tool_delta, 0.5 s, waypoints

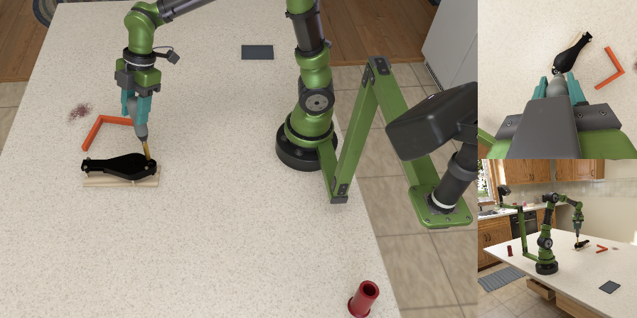R -240 672 696, -21 94 -27, -79 0 61, 38. Camera 891, 0 77 64, 100 0 0

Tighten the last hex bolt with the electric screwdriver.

R508499475500500501491
